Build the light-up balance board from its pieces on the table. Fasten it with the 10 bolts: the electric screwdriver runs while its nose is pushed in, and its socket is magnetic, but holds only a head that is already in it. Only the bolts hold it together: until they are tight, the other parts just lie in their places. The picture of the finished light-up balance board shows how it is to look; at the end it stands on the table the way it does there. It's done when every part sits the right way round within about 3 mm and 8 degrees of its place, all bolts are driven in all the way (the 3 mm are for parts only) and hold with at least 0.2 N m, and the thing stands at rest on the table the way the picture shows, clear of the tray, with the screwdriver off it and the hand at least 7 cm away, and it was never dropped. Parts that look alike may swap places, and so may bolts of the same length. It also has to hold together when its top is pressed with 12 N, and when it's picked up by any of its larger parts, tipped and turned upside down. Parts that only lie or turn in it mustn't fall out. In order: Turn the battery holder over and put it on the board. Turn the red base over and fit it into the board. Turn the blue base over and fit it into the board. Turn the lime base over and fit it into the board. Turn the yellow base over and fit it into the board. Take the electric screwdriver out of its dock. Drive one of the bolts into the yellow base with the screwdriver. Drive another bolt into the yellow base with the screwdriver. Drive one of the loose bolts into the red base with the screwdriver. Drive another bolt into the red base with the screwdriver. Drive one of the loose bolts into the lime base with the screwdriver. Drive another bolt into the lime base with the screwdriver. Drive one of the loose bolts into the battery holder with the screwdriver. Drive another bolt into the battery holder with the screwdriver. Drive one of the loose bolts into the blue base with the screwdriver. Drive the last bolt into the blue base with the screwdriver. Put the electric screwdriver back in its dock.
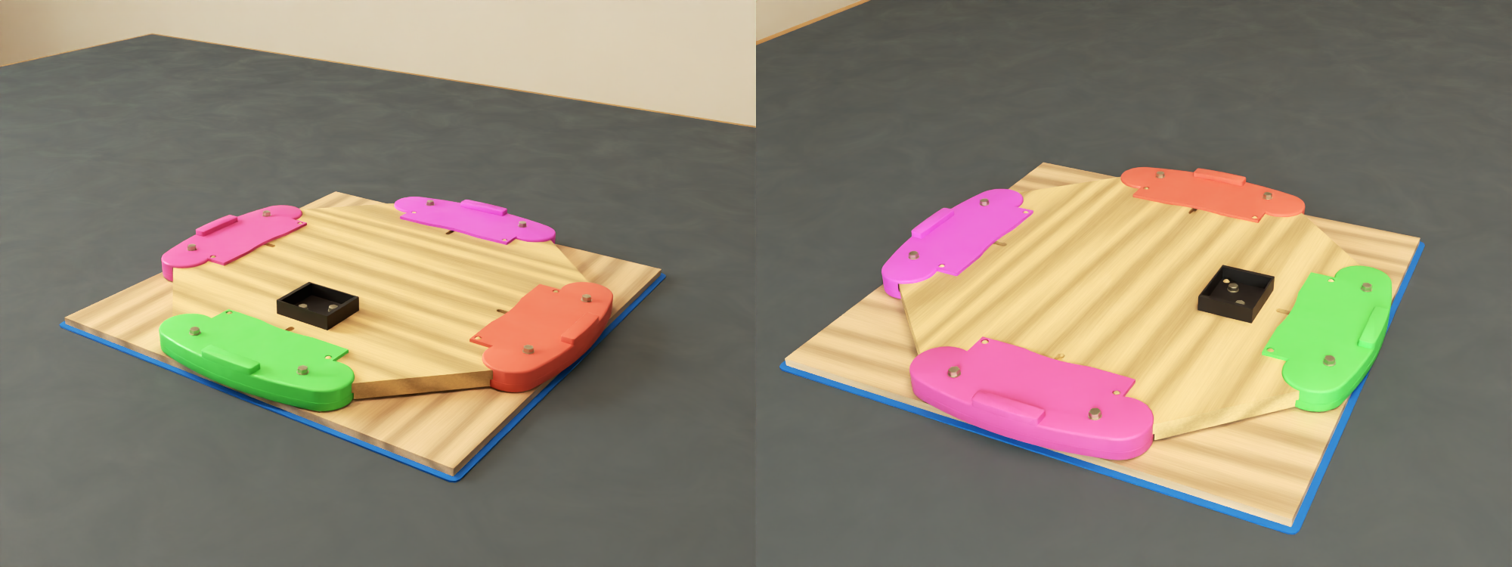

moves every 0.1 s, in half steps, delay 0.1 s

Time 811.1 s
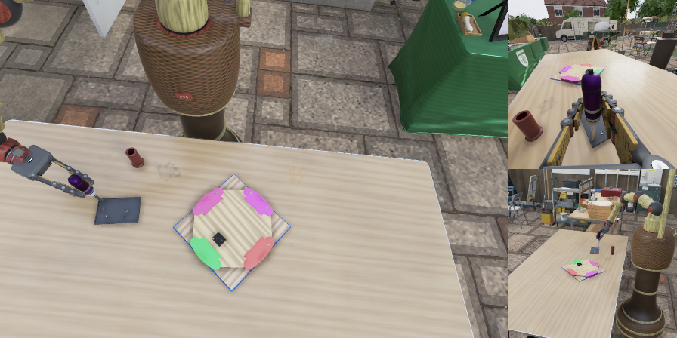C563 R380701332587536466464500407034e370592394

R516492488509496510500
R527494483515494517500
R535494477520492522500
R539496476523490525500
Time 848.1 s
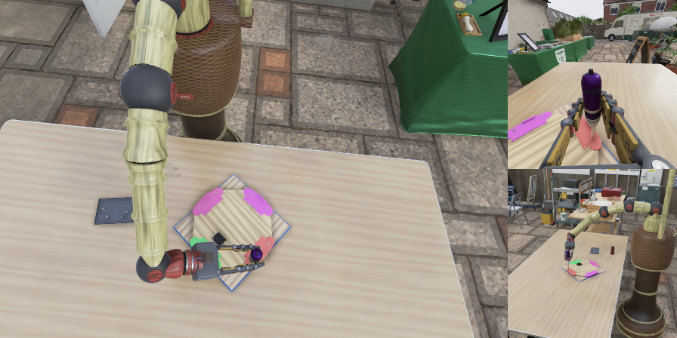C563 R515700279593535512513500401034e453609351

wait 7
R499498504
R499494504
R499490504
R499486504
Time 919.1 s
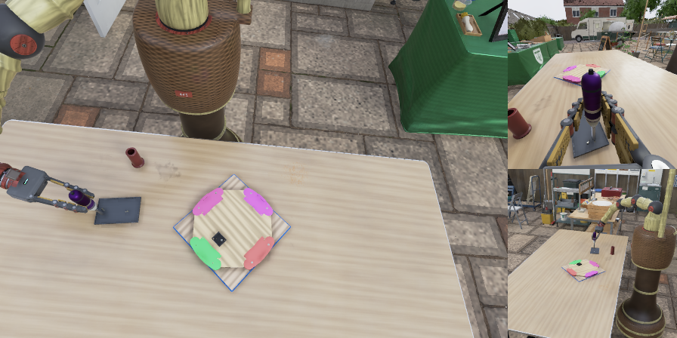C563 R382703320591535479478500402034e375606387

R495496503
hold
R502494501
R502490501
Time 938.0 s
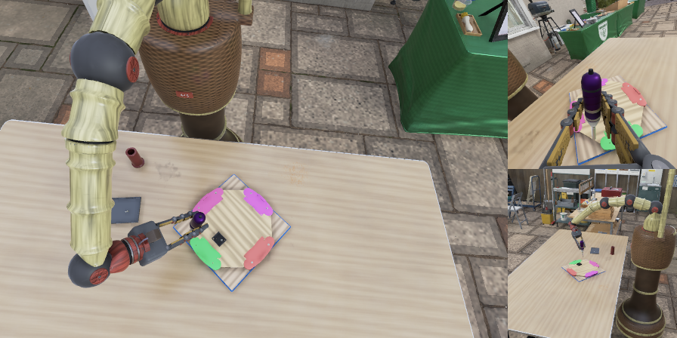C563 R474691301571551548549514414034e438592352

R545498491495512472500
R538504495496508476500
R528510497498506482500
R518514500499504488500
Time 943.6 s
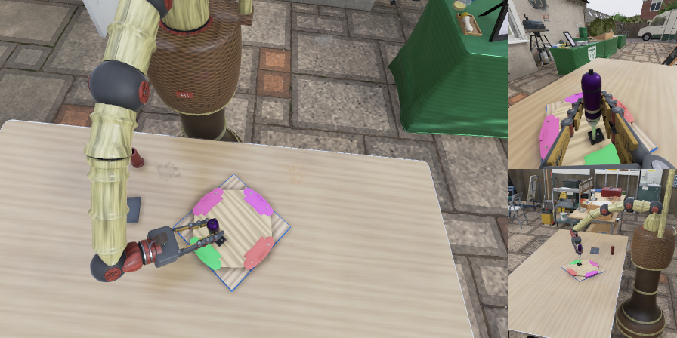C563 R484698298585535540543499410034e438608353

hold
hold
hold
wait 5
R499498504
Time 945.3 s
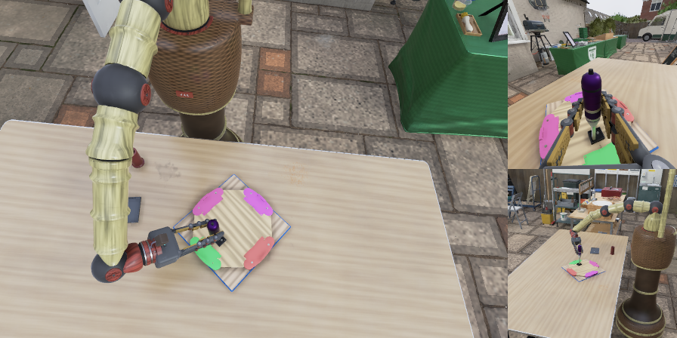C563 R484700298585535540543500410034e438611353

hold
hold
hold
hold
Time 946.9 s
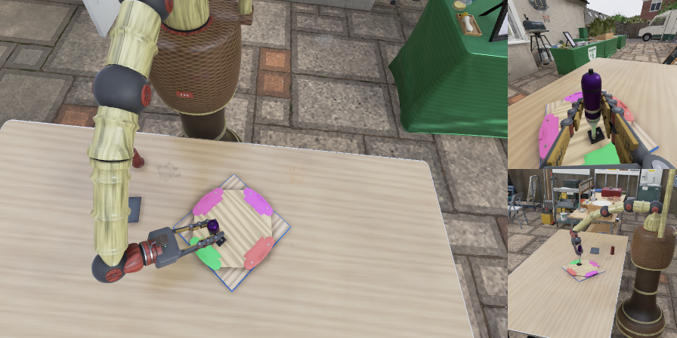C563 R484700298585535540543500410034e438611353

hold
hold
hold
hold
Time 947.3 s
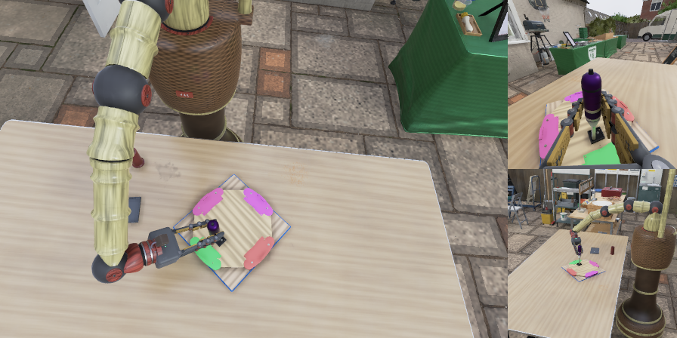C563 R484700298585535540543500410034e438611353

R499502504
hold
hold
hold
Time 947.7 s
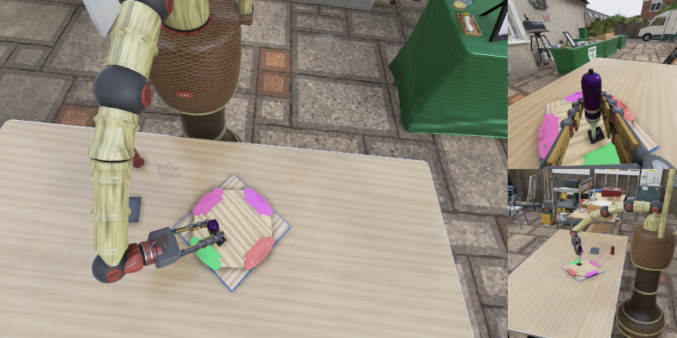C563 R484700298585535540543500410034e438612353

hold
hold
R499502504
hold
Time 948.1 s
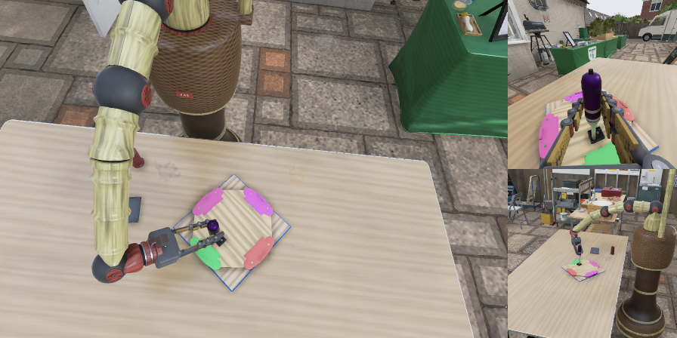C563 R484700298585535540543500410034e438612353

hold
hold
hold
hold
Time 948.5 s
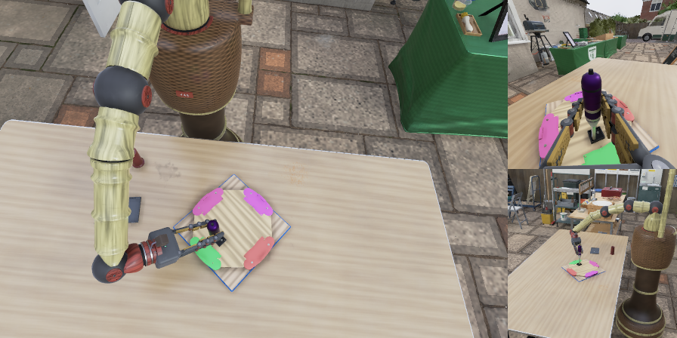C563 R484701298585535540543500410034e438612353

hold
R499502504
hold
R501502504
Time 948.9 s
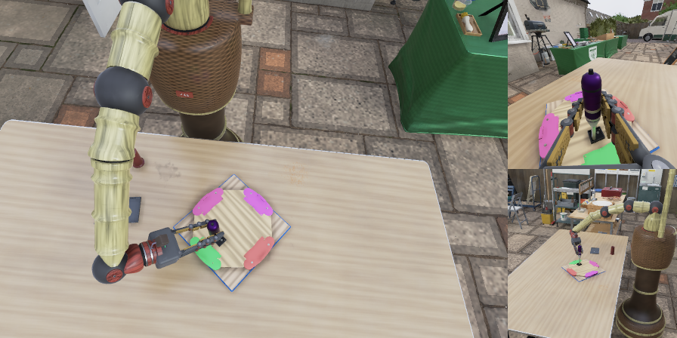C563 R484701298584535541544500410034e438613353

hold
hold
R500502506
hold
hold
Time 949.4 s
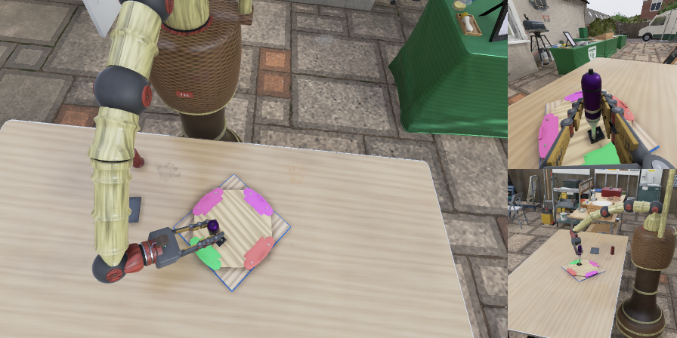C563 R484701298585535540543500410034e438612353

R499502504
hold
hold
hold
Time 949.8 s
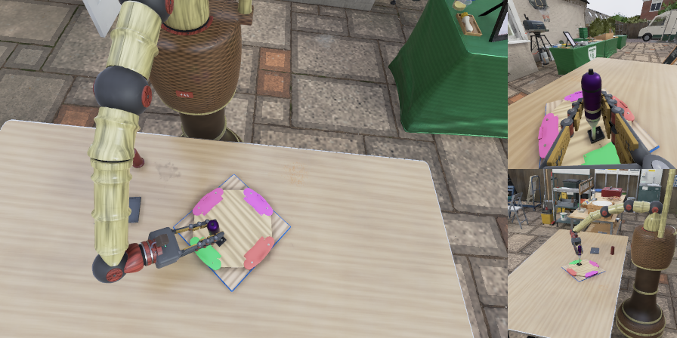C563 R484701298585535540543500410034e438612353

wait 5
R499500504
R499496504
R499492504
R499488504
R499484504
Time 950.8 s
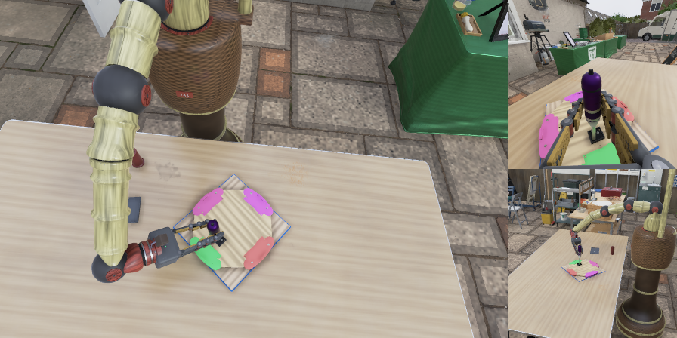C563 R484700298585535540543500410034e438611353

R499476504
R499468504
R500468506
R500474506
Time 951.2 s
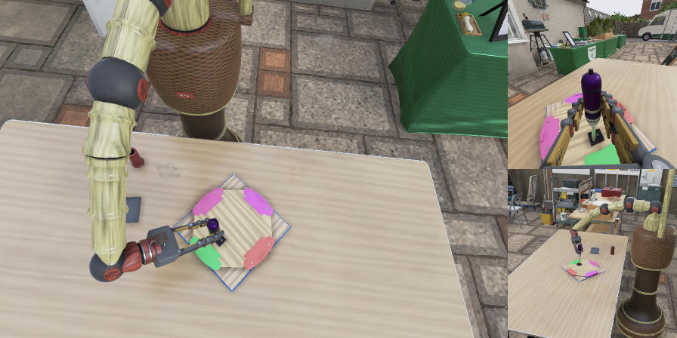C563 R484696298585536540543499410034e438604352

R499480502
R496486501
hold
R499494504
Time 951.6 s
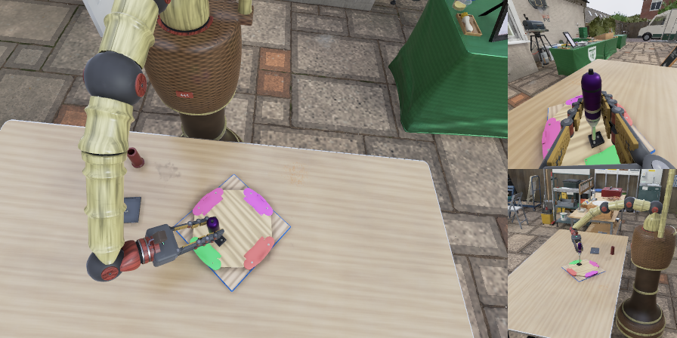C563 R484694298585536540543500410034e438602352

hold
hold
hold
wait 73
R493494506
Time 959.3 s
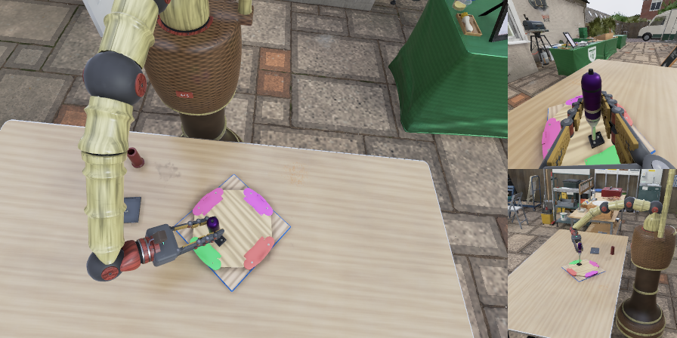C563 R484694298585535540543500410034e438602352

R483492508
R468492514500502500500
R450492521500504500500
R430492526500506498500
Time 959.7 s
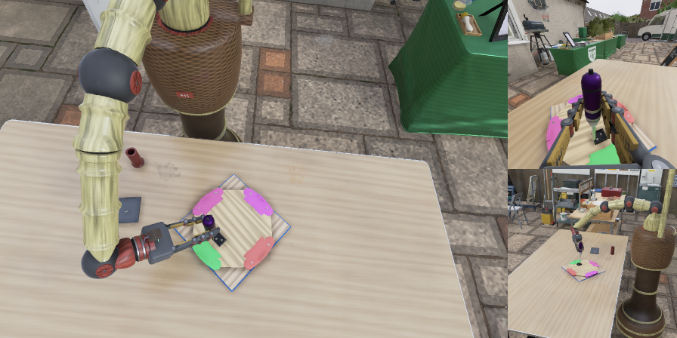C563 R478693301585536539541500409034e434600353

R415492529500508500500
R407492531500508500500
R404492530500508500500
R404492530500508500500
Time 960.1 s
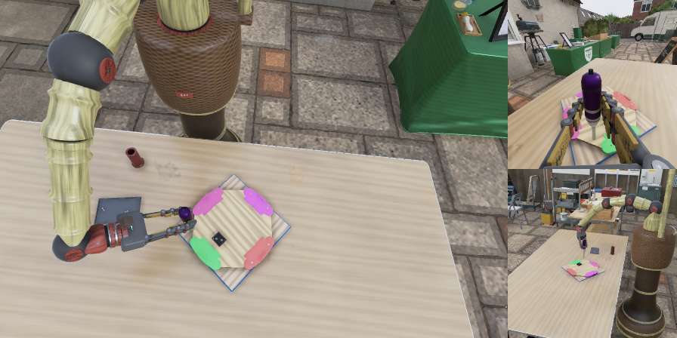C563 R459693306588535533535499406034e422595357

R404496530500508500500
R404496530500508500500
R407496531500508500500
R409496531500508500500
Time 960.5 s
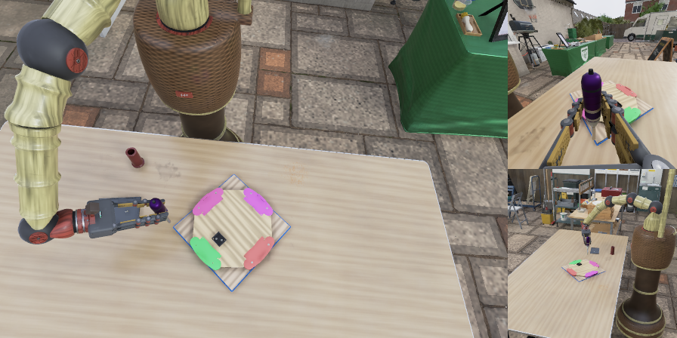C563 R441693312589535528530499405034e412594361

R408496529500508500500
R410498529500508500500
R413500530500508500500
R419504530500506502500
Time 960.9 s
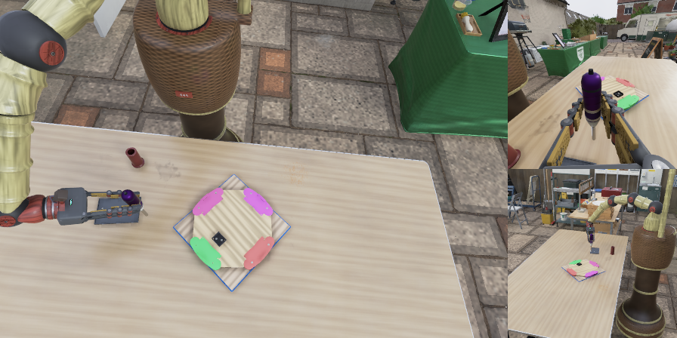C563 R419693318591535521523499403034e396596368

R427508529500506502500
R444512522500506500500
R463516515
R482516509500502500500
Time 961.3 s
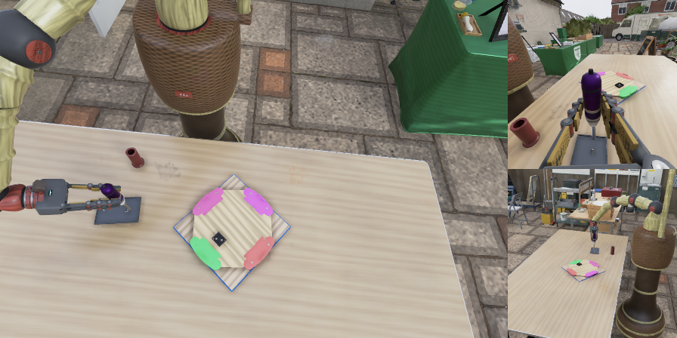C563 R407696323592535517519499402034e390599373

R495512503
R503504503
R505498503
hold
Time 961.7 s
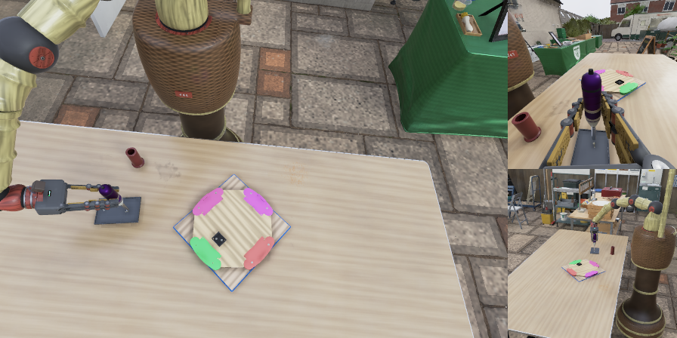C563 R405699323592535517518499402034e389603374

hold
hold
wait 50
R500496502
R497502503
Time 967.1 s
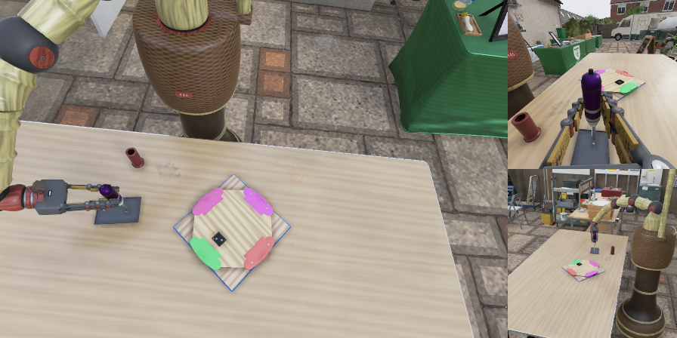C563 R405699323592535517518499402034e389603374

R494506501
R494508501
R494504501
R499506504
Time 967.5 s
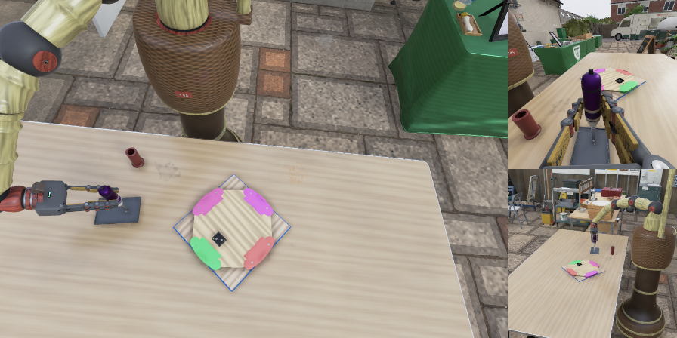C563 R403701323592535517518499402034e388607374

R501504504
R503502503
R502500501
R502500501
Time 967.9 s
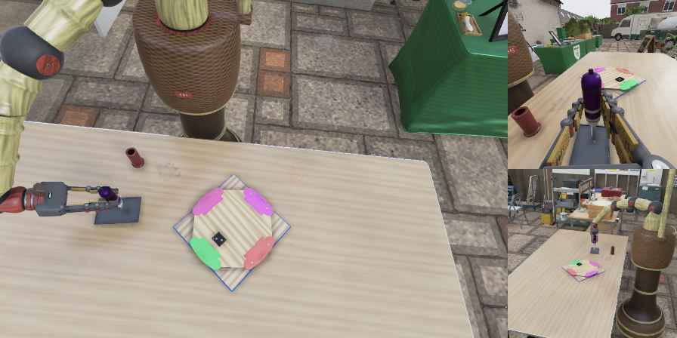C563 R403703323592535517518499402034e388609375

R501500504500502500500
R497498505500508500500
R492498508500512502500
R486498510500516502500
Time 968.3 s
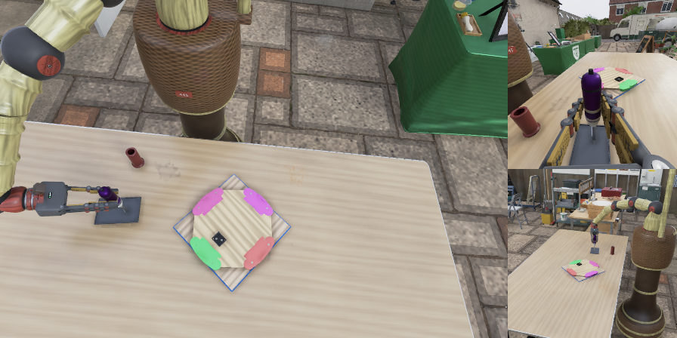C563 R403703323593535515516499401034e387610375

R484498510500518502500
R484498510500518502500
R484498512500518502500
R486498510500518502500
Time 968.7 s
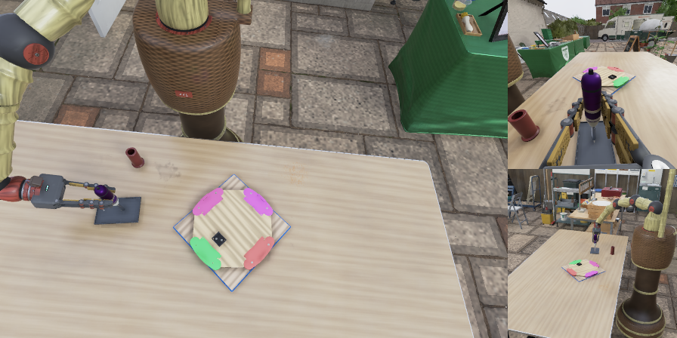C563 R399703325594535502502499400034e382603380

R484498510500518502500
R484498510500518502500
R482498511500518502500
R484498510500518502500
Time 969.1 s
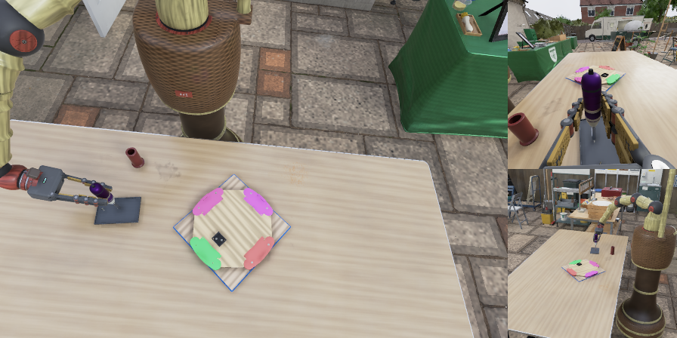C563 R395703326593535490490499400034e379600383

R483498508500518502500
R484498510500518502500
R484498510500518502500
R484498510500518502500
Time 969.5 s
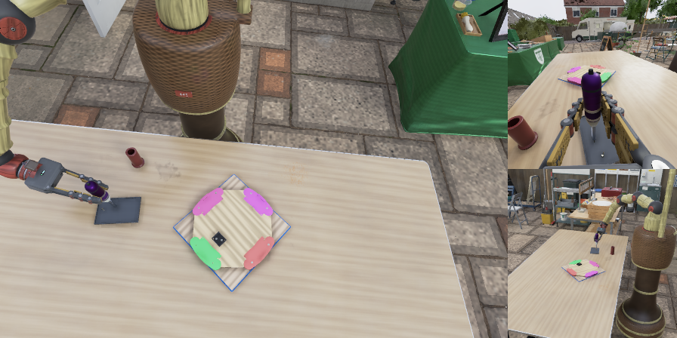C563 R391703328591535478477499403034e376596387

R486498510502518500500
R484498510502518501500
R484498510500520502500
R483498508500518502500
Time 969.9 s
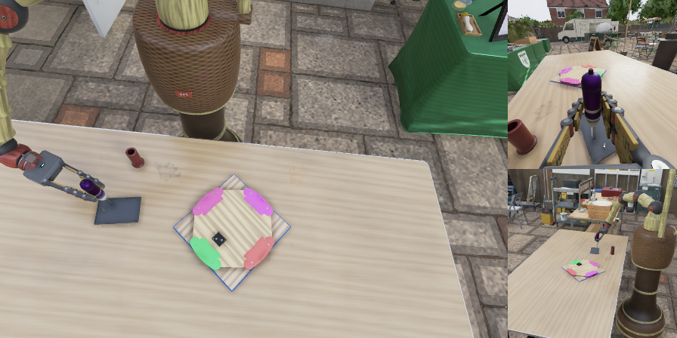C563 R388703329587535466464500407034e373593392

R483500508500518502500
R483500508500518502500
R486500510500518502500
R485498508500518502500
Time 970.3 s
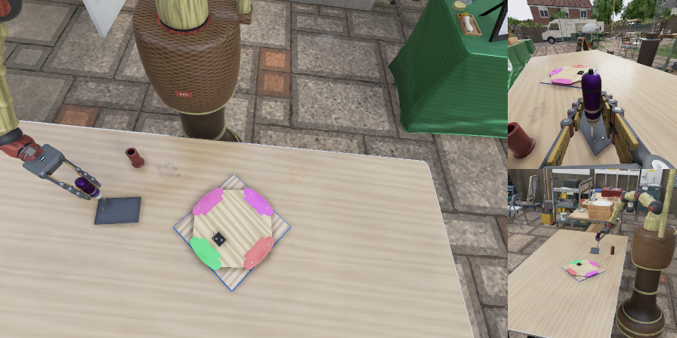C563 R384704331582535454451500413034e370590396

R487498507500518502500
R489498507500514502500
R491498506500510502500
R497496505
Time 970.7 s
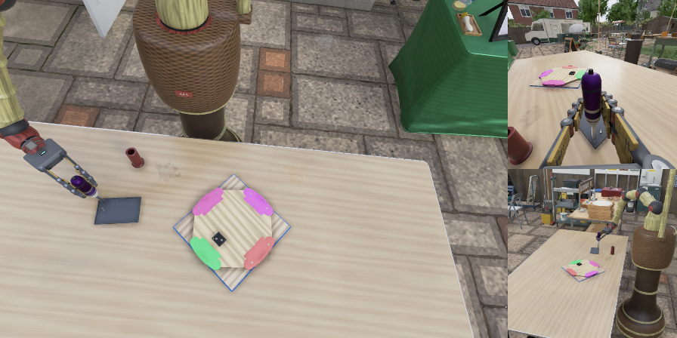C563 R381703332575535444441500419034e369587400

hold
R502492501
R502490501
R502486501
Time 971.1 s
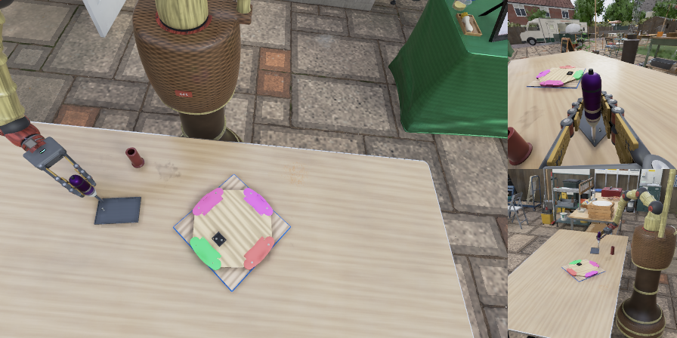C563 R380703332574535443439499421034e368586400

R502482500
R504484499500500502500
R508486498503500503500
R515484492506500509500
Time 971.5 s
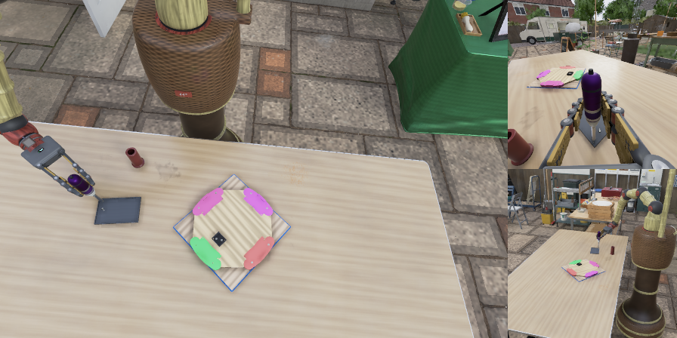C563 R380701332574536443439500421034e369583400

R523480486510498516500
R533480482514498523500
R540482480517498527500
R540486478517498529500
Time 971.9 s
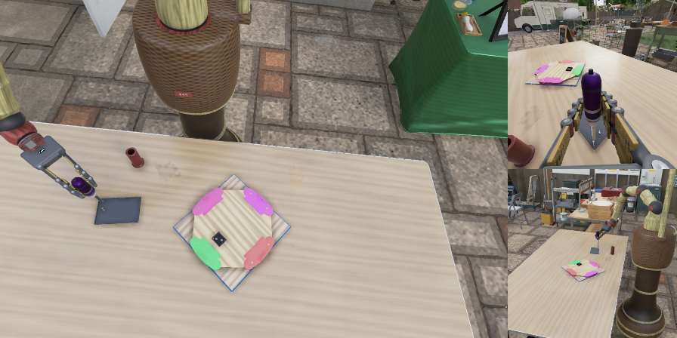C563 R385699329568550447439498420034e377568395

R540490478520498530500
R538494480520498530500
R538498480520498530500
R541504482518498531500
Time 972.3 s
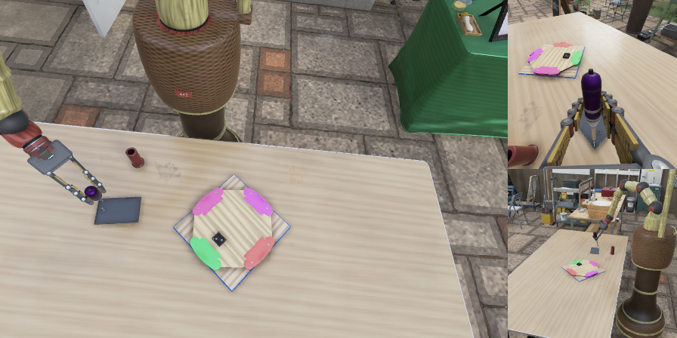C563 R393698324557569455441497420034e387557390

R541508482518498531500
R539512484518498531500
R535516483520498530500
R533520484520498530500
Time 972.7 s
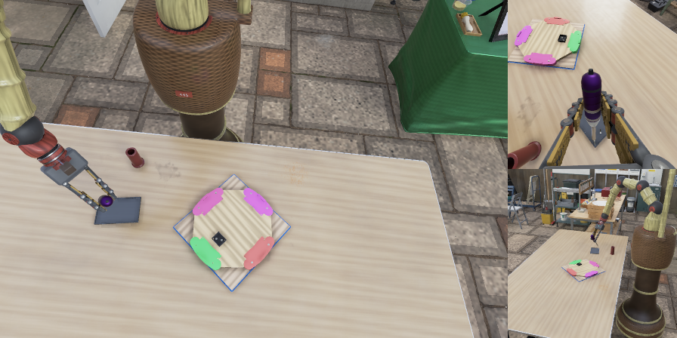C563 R401701320541585467442496418034e401549383

R533524484518498531500
R531526484518498533500
R530530486518498531500
R525530485517498529500
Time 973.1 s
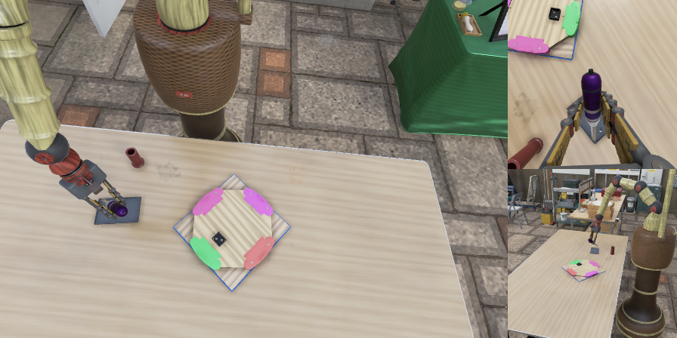C563 R408708315518597482445495417034e417548371

R524536490517498527500
R518538491514500523500
R514540497511500518500
R508534498505500513500
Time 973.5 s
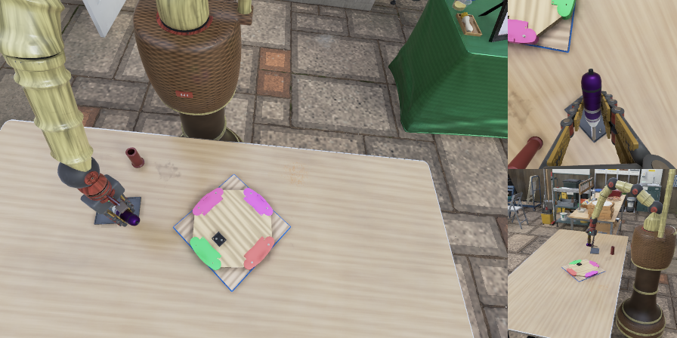C563 R412717312501600494446495416034e426554362

R503526503
R501516504500500502500
R499508504
hold
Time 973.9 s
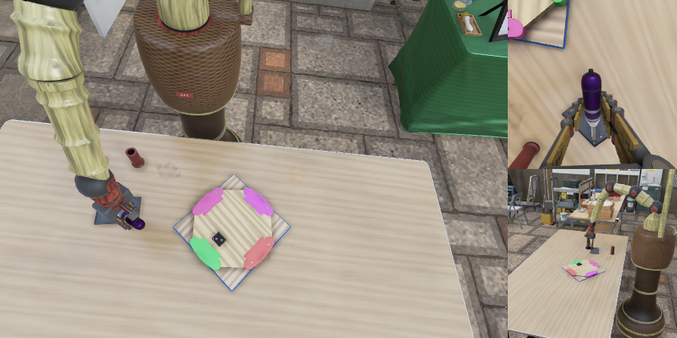C563 R413722312497600496447495416034e428558361

hold
hold
hold
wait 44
R500496510500494502500
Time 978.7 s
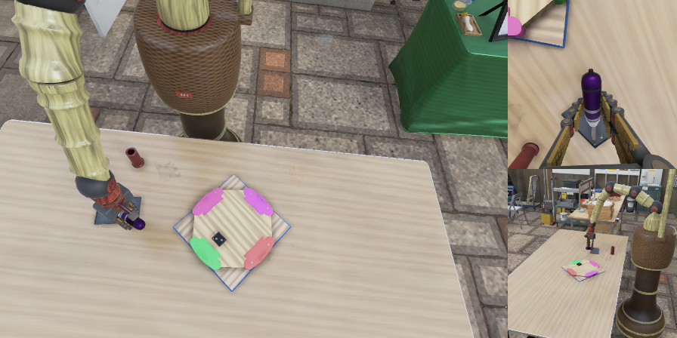C563 R413723312497600496447495416034e428559361

R500498518500488502500
R502498524500486500500
R500498525500486500500
R494500518500490500500
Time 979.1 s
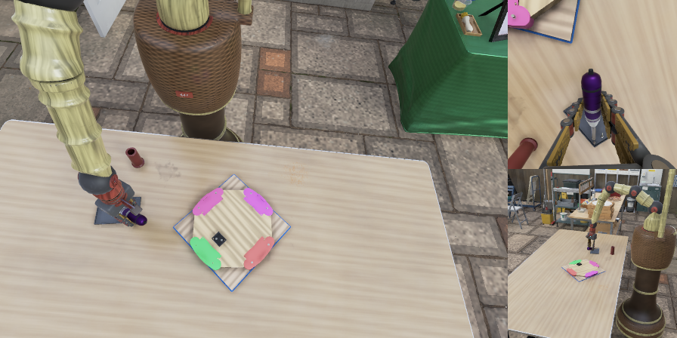C563 R413723316496600496454495411034e427558361

R490502511
R489502507
R491500506
R493496506
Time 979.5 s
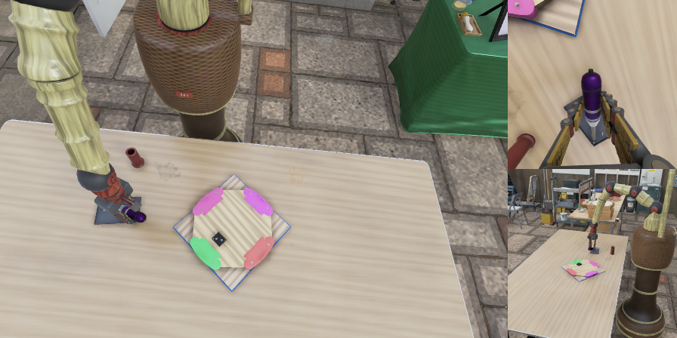C563 R411725318497600496457495410034e426559361

R495496505
R493496506
R490498509
R491496506
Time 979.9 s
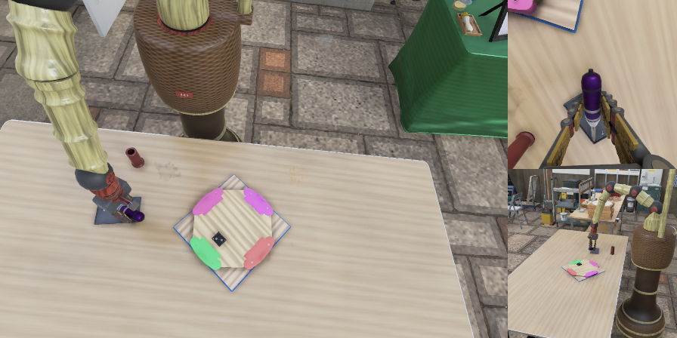C563 R410725319496600496456495410034e425559362

R495496505
R497496505
hold
R499496504
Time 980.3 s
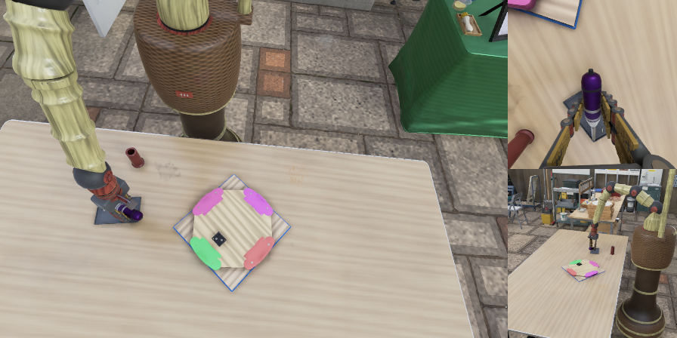C563 R408725319496600496457495410034e424559362

R499496502
R499498502
R499498502
R499498504
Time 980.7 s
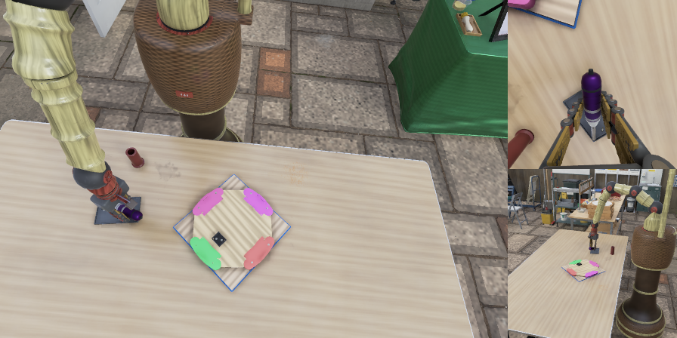C563 R408725319496600496456495410034e423559362

R499496504
R501494504
R504494501
R508492500
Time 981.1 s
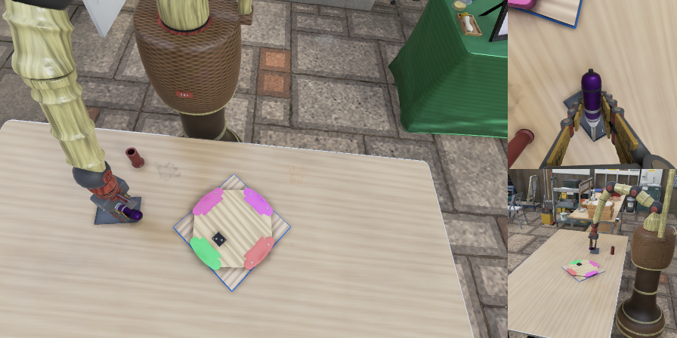C563 R408725320496600496457495410034e423559362

R512490497
R513488495
R515486492
R517486494
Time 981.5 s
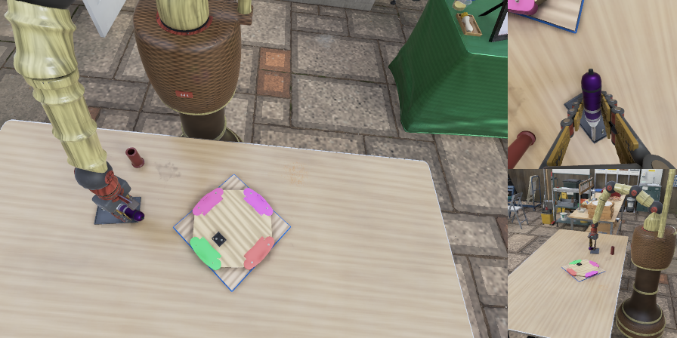C563 R410724319497600496456495410034e424558362

R517488494
R512492497
hold
R500494502
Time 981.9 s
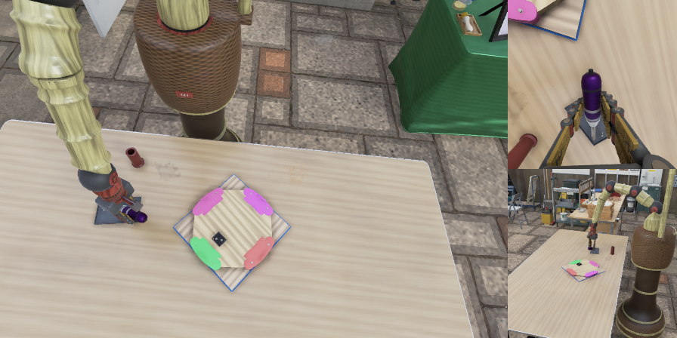C563 R413723317497600496456495410034e427557362

hold
hold
hold
hold
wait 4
